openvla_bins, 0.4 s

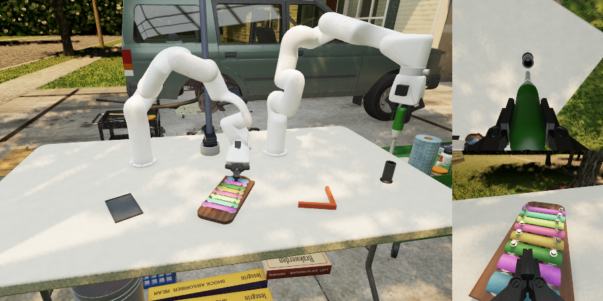R 42 99 1128, -11 69 -71, -99 -5 10, 0. L 657 -132 1049, 0 91 40, 59 33 -74, 35. Camera 1360, 0 -91 -41

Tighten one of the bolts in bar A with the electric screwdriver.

128 130 129 128 128 128 0 68 135 105 129 177 150 0
